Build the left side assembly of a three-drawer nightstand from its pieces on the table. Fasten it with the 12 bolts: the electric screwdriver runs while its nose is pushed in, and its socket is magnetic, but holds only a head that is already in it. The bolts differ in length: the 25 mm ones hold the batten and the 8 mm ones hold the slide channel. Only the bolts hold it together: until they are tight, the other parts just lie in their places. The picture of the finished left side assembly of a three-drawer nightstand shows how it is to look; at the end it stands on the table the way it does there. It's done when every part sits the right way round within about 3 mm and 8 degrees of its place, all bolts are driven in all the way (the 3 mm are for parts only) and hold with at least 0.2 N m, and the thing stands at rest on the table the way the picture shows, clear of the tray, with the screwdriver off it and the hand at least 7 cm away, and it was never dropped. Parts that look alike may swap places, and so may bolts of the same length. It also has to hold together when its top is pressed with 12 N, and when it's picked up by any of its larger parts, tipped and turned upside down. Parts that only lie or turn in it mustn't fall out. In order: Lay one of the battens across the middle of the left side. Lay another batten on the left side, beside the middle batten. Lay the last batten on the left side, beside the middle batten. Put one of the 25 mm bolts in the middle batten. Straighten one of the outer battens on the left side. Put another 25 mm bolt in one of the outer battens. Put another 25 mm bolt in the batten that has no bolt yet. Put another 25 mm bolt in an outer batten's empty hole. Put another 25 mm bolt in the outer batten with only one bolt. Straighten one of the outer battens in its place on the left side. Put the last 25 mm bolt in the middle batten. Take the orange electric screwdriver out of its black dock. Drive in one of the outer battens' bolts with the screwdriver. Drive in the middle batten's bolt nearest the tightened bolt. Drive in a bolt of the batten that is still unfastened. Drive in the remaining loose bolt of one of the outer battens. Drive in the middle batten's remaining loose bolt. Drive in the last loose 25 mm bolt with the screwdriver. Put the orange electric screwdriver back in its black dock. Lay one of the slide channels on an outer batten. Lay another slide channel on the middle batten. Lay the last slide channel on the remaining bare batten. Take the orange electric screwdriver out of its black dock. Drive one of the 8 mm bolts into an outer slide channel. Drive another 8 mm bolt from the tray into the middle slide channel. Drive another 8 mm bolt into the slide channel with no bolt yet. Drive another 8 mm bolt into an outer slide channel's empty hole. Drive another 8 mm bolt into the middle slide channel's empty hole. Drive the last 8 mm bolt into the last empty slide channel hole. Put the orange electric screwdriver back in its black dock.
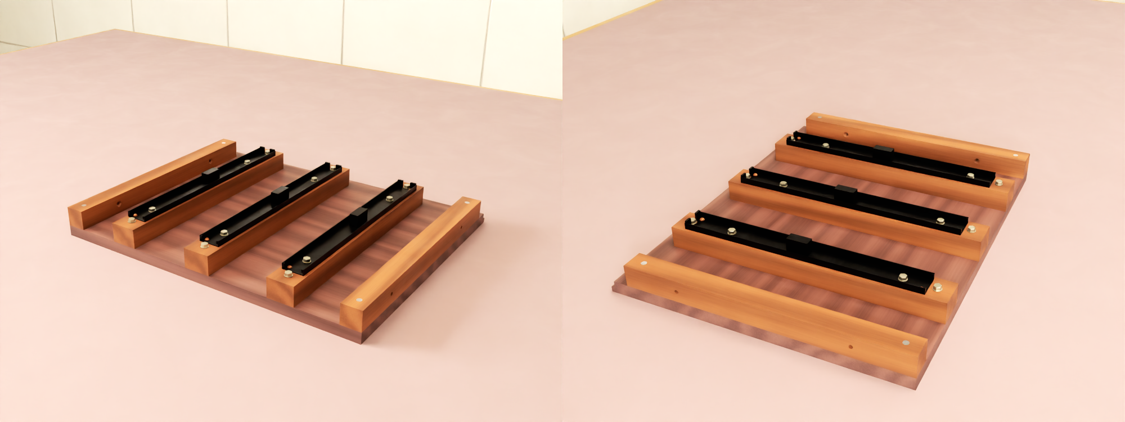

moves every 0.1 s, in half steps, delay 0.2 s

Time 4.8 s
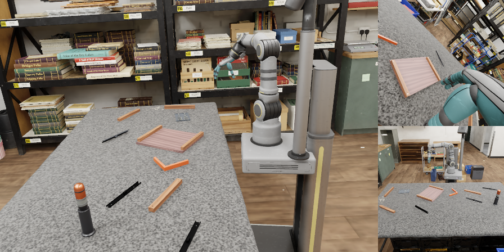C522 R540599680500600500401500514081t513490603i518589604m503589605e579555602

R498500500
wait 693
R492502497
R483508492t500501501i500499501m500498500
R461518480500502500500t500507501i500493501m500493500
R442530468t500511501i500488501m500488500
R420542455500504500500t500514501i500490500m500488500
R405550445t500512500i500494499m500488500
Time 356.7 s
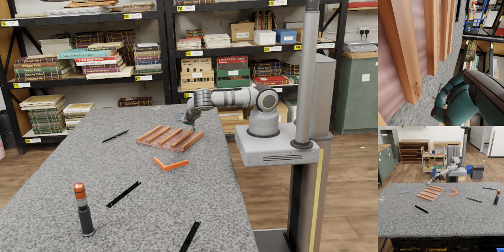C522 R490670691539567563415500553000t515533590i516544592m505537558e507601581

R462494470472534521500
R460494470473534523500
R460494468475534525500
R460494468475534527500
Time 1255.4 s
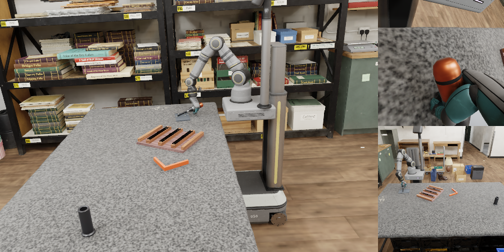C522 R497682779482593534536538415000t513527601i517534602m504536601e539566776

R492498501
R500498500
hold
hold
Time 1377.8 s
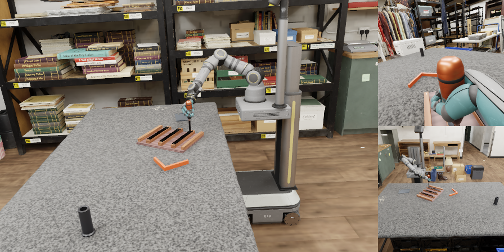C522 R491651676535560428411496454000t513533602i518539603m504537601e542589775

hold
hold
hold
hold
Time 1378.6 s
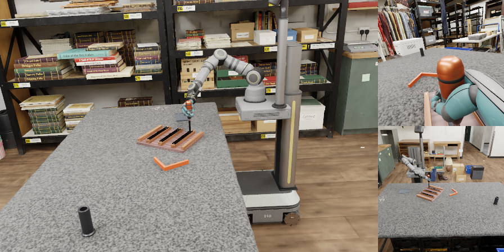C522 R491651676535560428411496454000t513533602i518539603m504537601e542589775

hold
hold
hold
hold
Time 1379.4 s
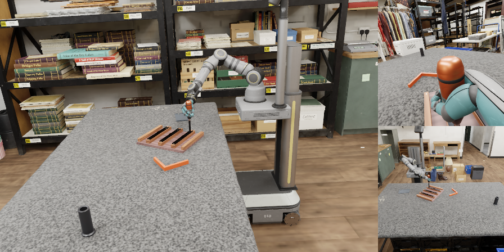C522 R491651676535560428411496454000t513533602i518539603m504537601e542589775

hold
hold
hold
R500496502
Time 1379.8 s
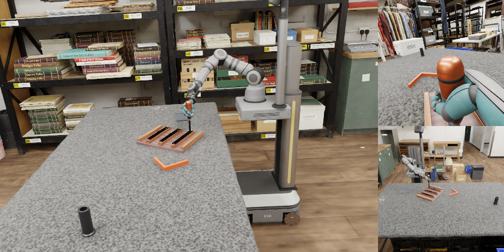C522 R491651676535560428411496454000t513533602i518539603m504537601e542589775

R500492500
R500488500
R498480500
R498468502
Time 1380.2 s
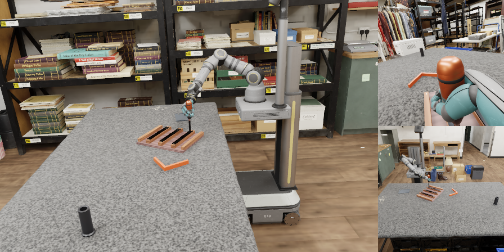C522 R491651676535560428411496455000t513533602i518539603m504537601e542588775

R499462508502502502500
R498460520506506501500
R496464537512512501500
R493474561518520500500
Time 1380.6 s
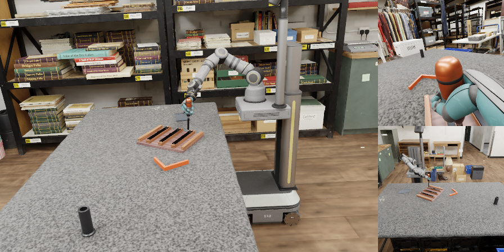C522 R491647677534560428411496455000t512533602i518539603m504537601e544586775

R489488582524526499500
R485504600528532497500t503519491
R484516609532536494500
R485522612533538492500
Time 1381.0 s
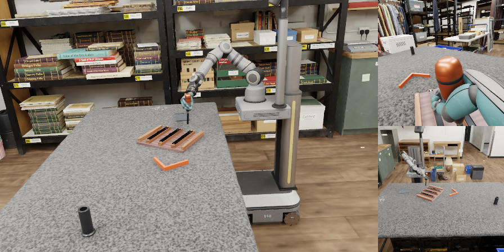C522 R489643686526567430407500464000t512533602i518539603m504537601e550577775

R483522615533538490500
R483522615533538486500
R483520613530538484500t504519492
R483520611528540483500
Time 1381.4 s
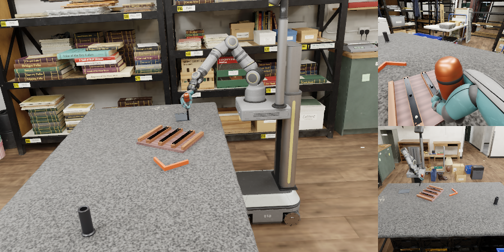C522 R486647703516577438402509485000t512534601i518539603m504537601e559567772

R483518611528540481500
R482520609526540479500
R484520607524540477500
R484520605521540475500
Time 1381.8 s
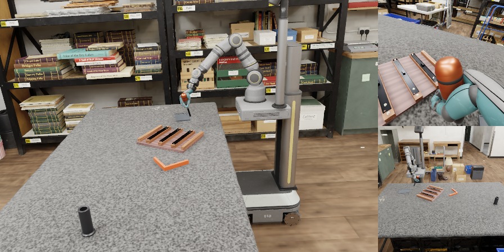C522 R484651721512584447402519507000t513533602i518539603m504537601e565562763

R482520605521540473500
R480520603519540472500i498486492
R480522603517540470500
R482522603515542470500
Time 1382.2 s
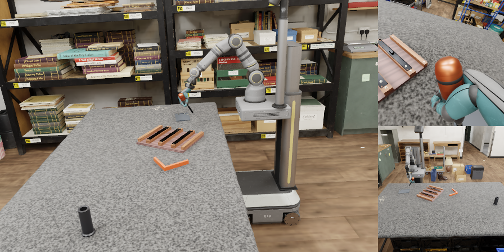C522 R481655737513588454410530530000t513533602i518539603m504537601e565562757

R484522601513542470500
R487522600511542471500t504519491
R487522598509540471500
R485522600506540469500
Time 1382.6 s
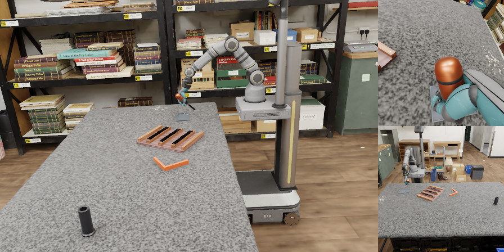C522 R479658753518588456425541552000t513533602i518539603m504537601e559566755

R485522596503540471500
R486520588501538474500
R490516574499532478500
R494512553500524484500
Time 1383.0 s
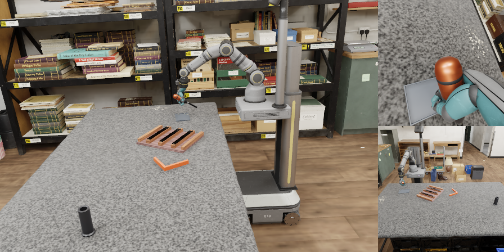C522 R476662768522586454445550567000t513534601i518539603m504537601e551572756

R496508537501516488500
hold
hold
R498498504
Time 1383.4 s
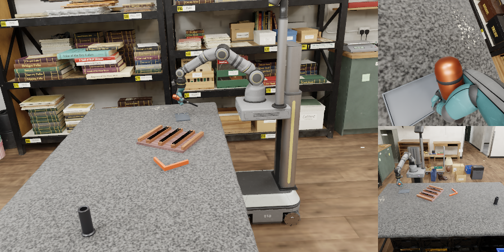C522 R475664776524584451459555573000t513534601i518539603m504537601e546578759

hold
hold
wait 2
B507500500
B522499500
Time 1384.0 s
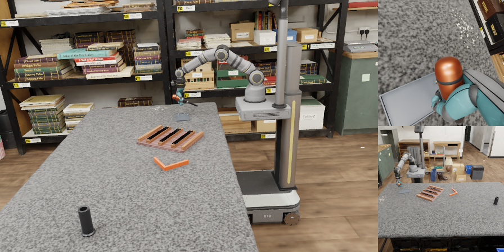C522 R475664777524584451461555574000t513534601i518539603m504537601e545579759

B537499500
B546499500
B545499500
B535499500
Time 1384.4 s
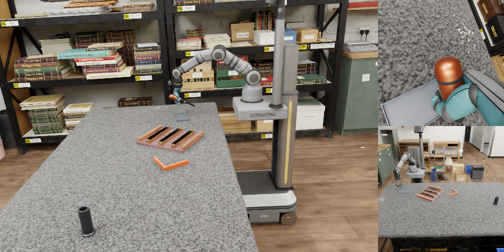C522 R468664777524584451460555574000t513534601i518539603m504537601e537579760

B518499500
hold
hold
hold
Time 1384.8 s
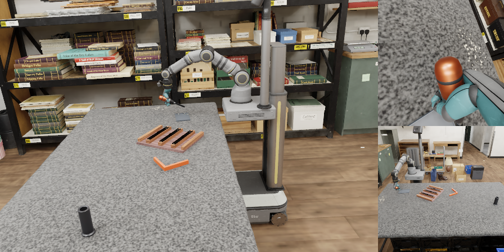C522 R452665778525583451461555574000t513534601i518539603m504537601e523579760

hold
hold
hold
hold
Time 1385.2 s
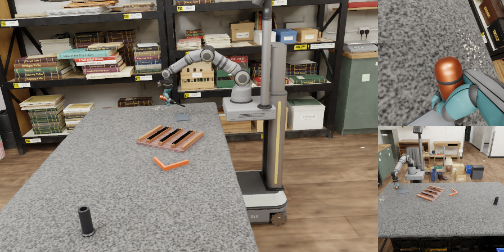C522 R453664778524584451461555574000t513534601i518539603m504537601e523579760

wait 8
R500504500
R500512500
R500524502
R500534502t505519492
R500538502498500500500
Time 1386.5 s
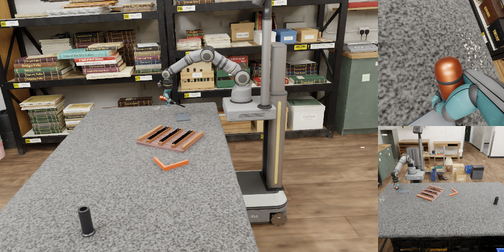C522 R453665778524584451461555574000t513534601i518539603m504537601e523580760

R500534500
R500524500
R500512500t504519491i498485492
hold
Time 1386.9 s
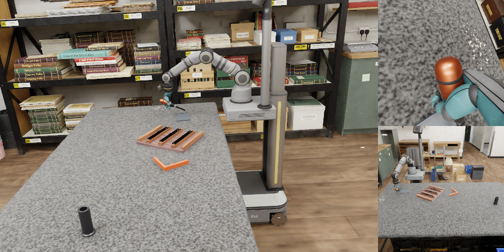C522 R453671778524583450461556573000t513533602i518540603m504537601e521582761

hold
hold
R500498502
hold
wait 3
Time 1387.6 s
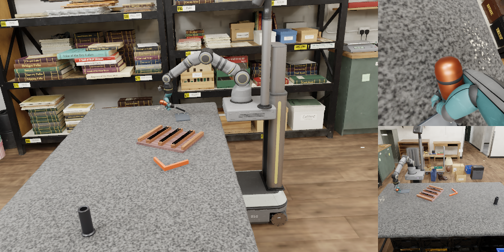C522 R453673778524583450460556573000t513534602i518540603m504537601e520583761

hold
hold
Rt504518492
hold
hold
hold
hold
hold
hold
hold
Ri498484491
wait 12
R502498498
R502500496500502498500
R505504489
R506506485500502496500
R510510479501502494500
R511510475501504492500
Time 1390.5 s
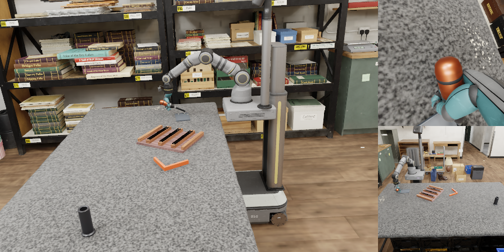C522 R453673777524583450461556573000t513534602i518540603m504537601e520583761

R509512473499504492500
R507510473499504492500
R506510479
R506510485
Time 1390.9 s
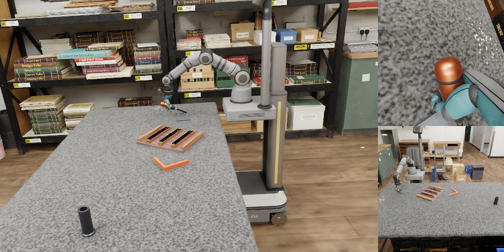C522 R455675773527582449464557574000t513534602i518540603m504537601e520584759

R505512491
R506512497
R504510500
hold
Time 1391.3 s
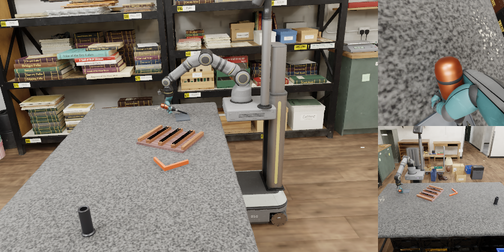C522 R456677770528581449467558574000t513534602i518540603m504537601e519584758

R502502500
hold
hold
hold
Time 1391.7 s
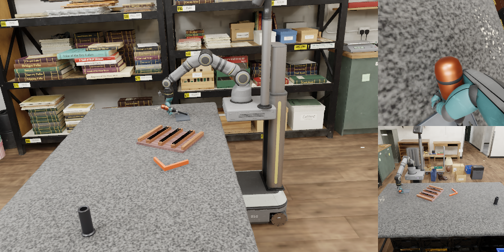C522 R456678770528581449467558574000t513534602i518540603m504537601e519585758

R500498502
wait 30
R500496504
hold
R501496506
R501498506
R501498506
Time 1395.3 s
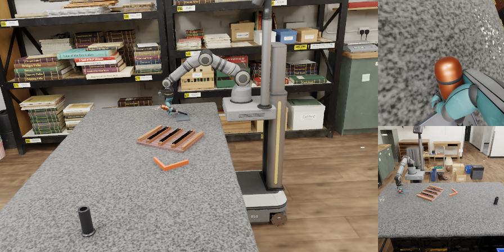C522 R456678770528581449467558574000t513534602i518540603m504537601e519585758

R501498506
hold
R498498504
R496498502
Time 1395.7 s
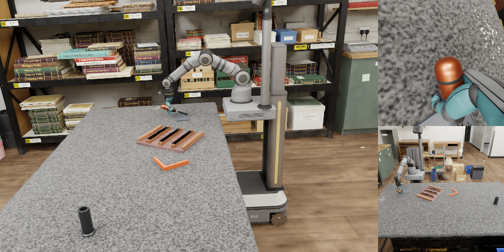C522 R456678771528581449467558574000t513534602i518540603m504537601e519585758

R492498501
R490498499
R486498498
R486498502
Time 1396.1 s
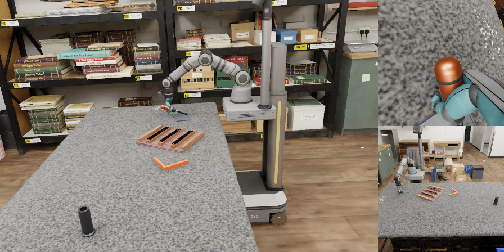C522 R456678771528581449467558574000t513534602i518540603m504537601e519585758

R488498503
R491500509
R493500511
R495500513
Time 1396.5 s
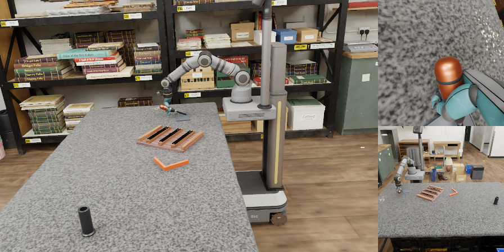C522 R454679771528581449467558574000t513534602i518540603m504537601e518587758

R497500510
R499498508
R498498504
hold
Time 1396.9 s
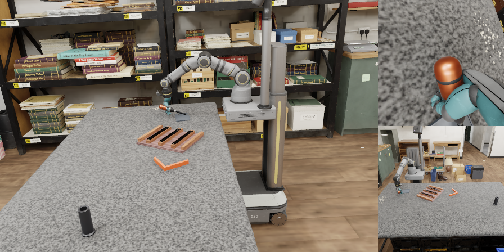C522 R453679773528581449467558574000t513534602i518540603m504537601e517588759

hold
hold
Rt504517492
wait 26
Ri498483490
hold
R502498502
R506498501t504519492i498483491m500497499
R510496501
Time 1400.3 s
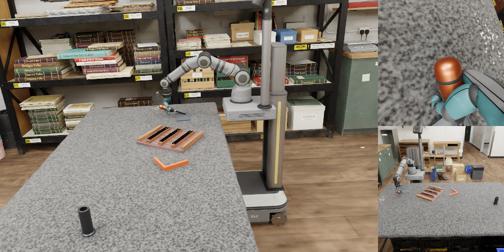C522 R452679773528581449467558574000t513534602i518539603m504537601e517588760

R512496501
R512496501i498482490
R510496501i498483491
R508496501
